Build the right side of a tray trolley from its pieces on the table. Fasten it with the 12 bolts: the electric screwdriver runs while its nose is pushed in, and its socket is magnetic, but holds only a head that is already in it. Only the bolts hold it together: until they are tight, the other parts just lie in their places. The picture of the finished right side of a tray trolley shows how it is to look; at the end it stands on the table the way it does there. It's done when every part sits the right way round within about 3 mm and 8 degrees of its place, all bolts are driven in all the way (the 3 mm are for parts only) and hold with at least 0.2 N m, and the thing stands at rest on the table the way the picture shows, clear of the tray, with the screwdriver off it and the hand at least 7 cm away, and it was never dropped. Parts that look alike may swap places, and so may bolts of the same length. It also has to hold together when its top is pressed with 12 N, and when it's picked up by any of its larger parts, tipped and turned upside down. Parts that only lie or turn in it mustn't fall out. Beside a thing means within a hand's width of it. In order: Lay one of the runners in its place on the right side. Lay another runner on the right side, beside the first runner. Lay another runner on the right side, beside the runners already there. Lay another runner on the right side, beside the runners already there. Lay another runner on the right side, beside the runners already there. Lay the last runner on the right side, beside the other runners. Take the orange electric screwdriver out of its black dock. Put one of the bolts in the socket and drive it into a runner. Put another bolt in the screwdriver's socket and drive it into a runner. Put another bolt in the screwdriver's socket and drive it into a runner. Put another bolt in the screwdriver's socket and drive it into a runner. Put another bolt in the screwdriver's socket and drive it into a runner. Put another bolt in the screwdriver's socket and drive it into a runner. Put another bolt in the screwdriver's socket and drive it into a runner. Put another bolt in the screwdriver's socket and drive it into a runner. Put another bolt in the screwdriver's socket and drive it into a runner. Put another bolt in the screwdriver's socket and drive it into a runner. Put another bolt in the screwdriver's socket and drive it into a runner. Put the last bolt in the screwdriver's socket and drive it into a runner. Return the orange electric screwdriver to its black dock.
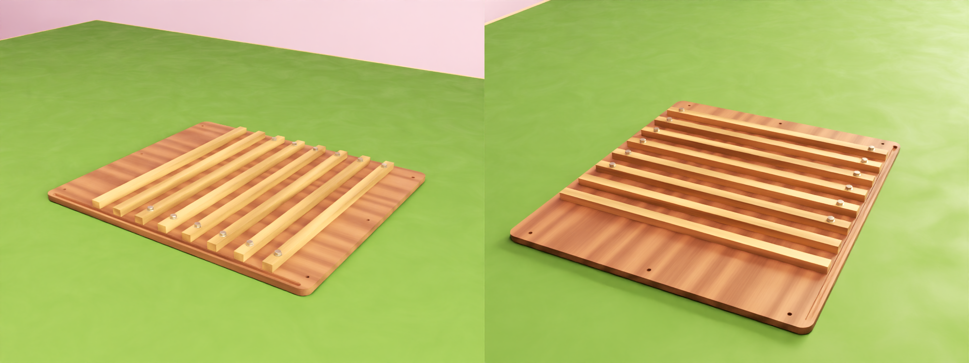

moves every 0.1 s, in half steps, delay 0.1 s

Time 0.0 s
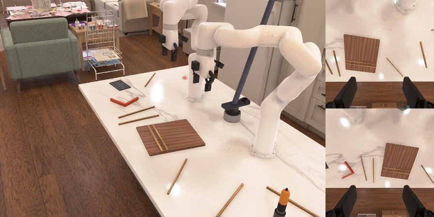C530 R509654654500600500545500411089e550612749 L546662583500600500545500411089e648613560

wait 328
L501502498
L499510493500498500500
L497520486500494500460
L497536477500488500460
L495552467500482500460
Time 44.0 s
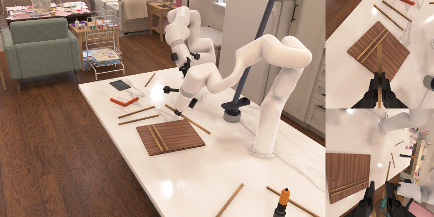C530 R534669635532571437532430437022e543628775 L520694582479589541548473583006e634609569

L495472533519470491500
L496474533520470489500
L496474533518470488500
L495472531518470488500
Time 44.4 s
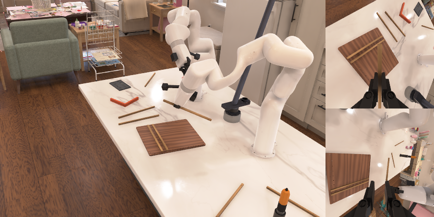C530 R534669635532571437532430437022e543628775 L519688590476584548526458587006e636610568

L495472531521472487500
L497474532521472487500
L498474534521472487500
L496474533519472486500
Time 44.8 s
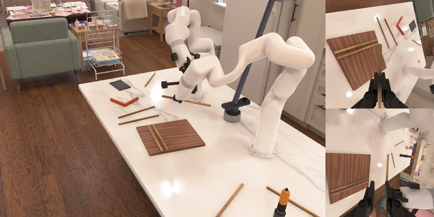C530 R534669635532571437532430437022e543628775 L518682596472579554502444583006e638610568

L498474534520474485500
L496476533520476485500e506502492
L495484533519476486500
L492494534516480489500
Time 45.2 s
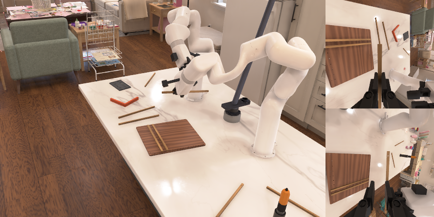C530 R534669635532571437532430437022e543628775 L517677604470574560480434572006e639610567

L493500532512486492500
L493506527509490493500
L493508517506494496500
L494510513
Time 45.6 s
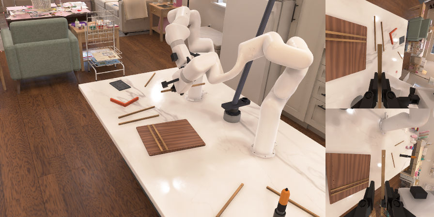C530 R534669635532571437532430437022e543628775 L515678610468571563468430564006e637610568

hold
hold
L500500500500498500500
hold
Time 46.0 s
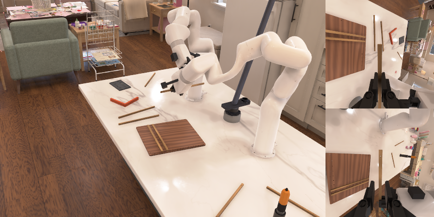C530 R534669635532571437532430437022e543628775 L515678611468571563468429563006e637610568

hold
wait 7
R500502500
R502504496
R504510491
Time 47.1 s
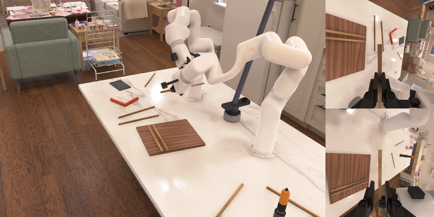C530 R534669635532571437532430437022e543628775 L515679611468571563468430563006e637610568

R509516484
R511522481
R512528477
R512526477
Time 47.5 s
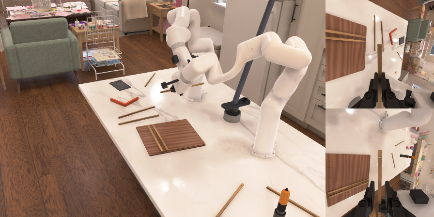C530 R536673632532571437533430437022e541626772 L515679611468571563468430563006e637610568

R511522481
R507518483
R505512489
R503508493
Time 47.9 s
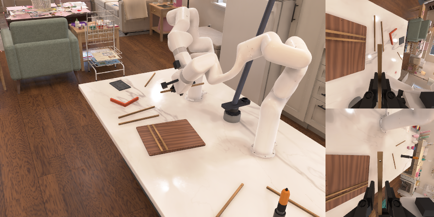C530 R538678627532571437533430437022e539623767 L515679611468571563468430563006e637610568

hold
hold
hold
R500500500500500500478
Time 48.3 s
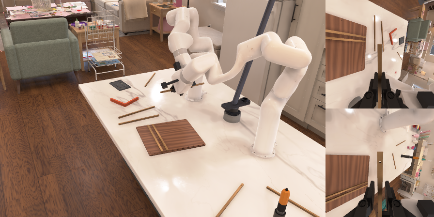C530 R538679627532571437532430437022e538622766 L515679611468571563468430563006e637610568

hold
hold
hold
hold
hold
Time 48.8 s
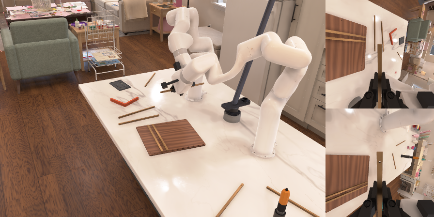C530 R538679626532571437532430437009e538622766 L515679611468571563468430563006e637610568

hold
hold
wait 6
L500500500500500500516
hold
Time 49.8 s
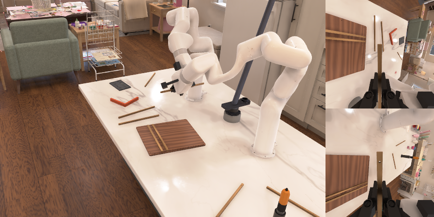C530 R538679626532571437532430437009e538622766 L515679611468571563468430563006e637610568

hold
hold
hold
hold
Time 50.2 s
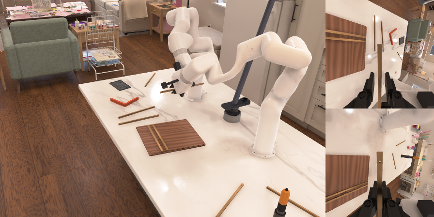C530 R538679627532571437532430437009e538622766 L515679611468571563468430563022e637610568

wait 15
L502496496
L504488491
L509476480
L515464470
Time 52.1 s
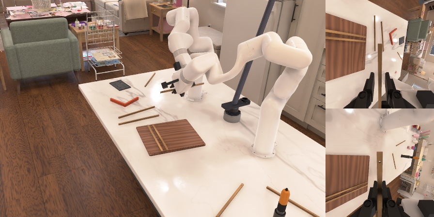C530 R538679627532571437532430437009e538622766 L516677610468571563468430563022e639610567

L519458460
L520454459
L518462464
L511470474
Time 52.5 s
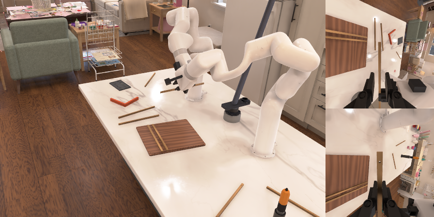C530 R538679627532571437532430437009e538623766 L519669603467571563468429563022e644611565

L506486487
L503496497
hold
hold
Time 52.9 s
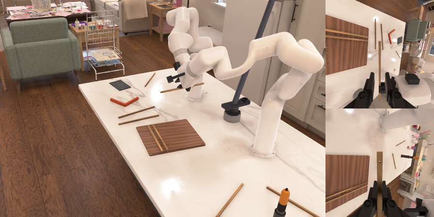C530 R538679627532571437532430437009e538622766 L521665599467571563468430563022e647612565

L500500500
hold
L497502497
L490516474494496499500
L476542429485488495500
L465574369473478493500e458486536
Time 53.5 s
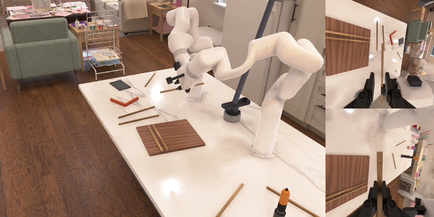C530 R538679627532571437532430437009e538622766 L518669592466575557464434566022e644611566

L468604312463470486500
L490630262457466479500e413490539
L526644230455466472500
L567652224459468465500
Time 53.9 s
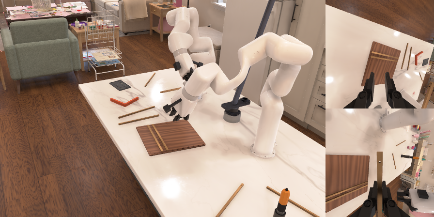C530 R538679627532571437532430437009e538622766 L515691552467590530444456571022e633609573

L610652232465470461500e395518472
L634636271472476464500
L637616320481482468500e438528442
L618592374490486474500
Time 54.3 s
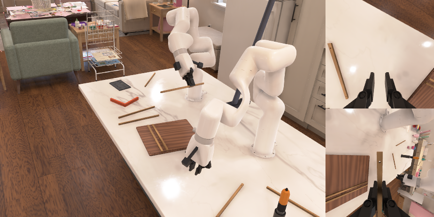C530 R538679627532571437532430437009e539622766 L542724496493600503423493563022e608614565

L580556426494492484500
L538526468
L509506493496498498500
L500502500
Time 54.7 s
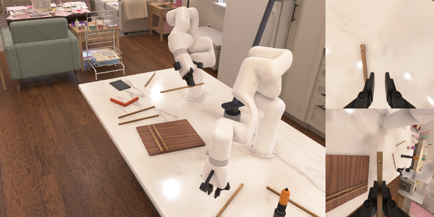C530 R538679626532571437532430437009e538622766 L553732486499600500421499561022e604616560

hold
hold
hold
hold
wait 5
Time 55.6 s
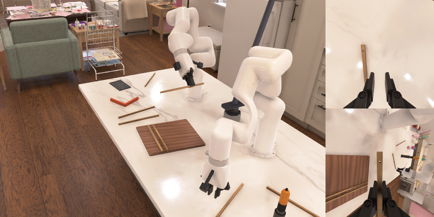C530 R538679627532571437532430437009e538622766 L553732486500600500420500560022e604616560

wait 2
R498502499501502498500
R495506496504506495500
R492512492509510495500
R490518487514512493500
R487526484517518490500
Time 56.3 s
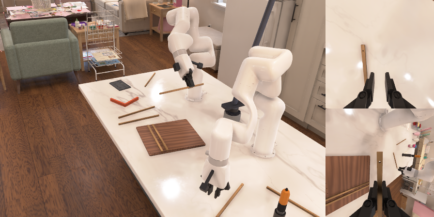C530 R537680626531572438528431433009e539621764 L553732486500600500420500560022e604616560

R482530481520522489500
R482532481522524490500
R481530479522526490500
R481532479522528490500
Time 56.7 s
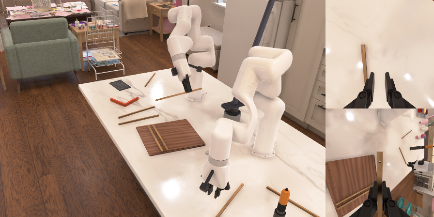C530 R533687621528580446509442419009e543614751 L553732486500600500420500560022e604616561

R479532478522528490500
R482532477521528492500
R482530477520528494500
R481532479520528494500
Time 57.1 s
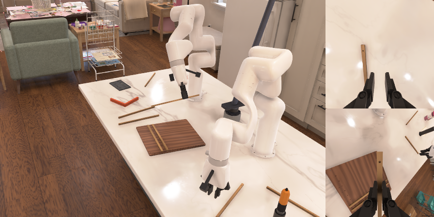C530 R530693617524585453490454412009e545611741 L553732486500600500420500560022e604616561

R480534480520528494500
R481532479520530494500
R480532476519530495500
R481532479519530495500
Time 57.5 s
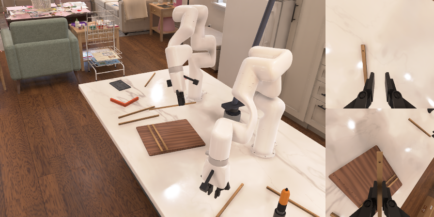C530 R525701612518591463466471411009e549609724 L553732486500600500420500560022e604616561

R480532480519530497500
R479530478519532497500
R479534478519532497500
R479534478518532499500
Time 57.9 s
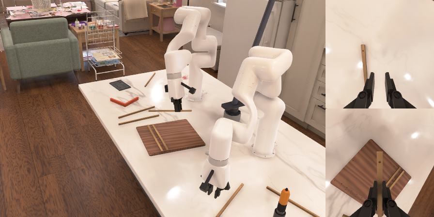C530 R521707608514595472448483416009e551610715 L553732486500600500420500560022e604616561

R481534479517532501500
R481532479517532501500
R481532479515532500500
R479532478514532502500
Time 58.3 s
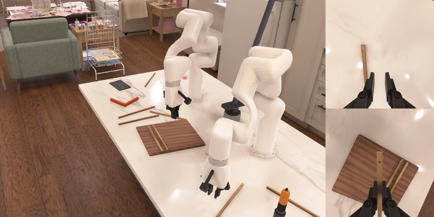C530 R517714603509598482429494430009e553613702 L553732486500600500420500560022e604616561

R482532477516532503500
R482530477515532505500
R483532479514532504500e515530445
R482540481513530506500
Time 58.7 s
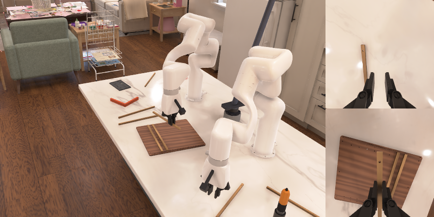C530 R512722597504600493413500451009e555620687 L553732486500600500420500560022e604616561

R486542483509524504500
R490544487507518503500
R492544492505512504500
R497540497501506503500
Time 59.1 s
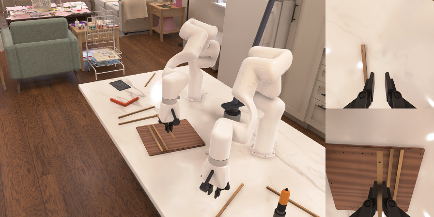C530 R510730595501600500406501465009e556625680 L553732486500600500420500560022e604616561

R498534499
R497526501
R503516499500500500500
hold
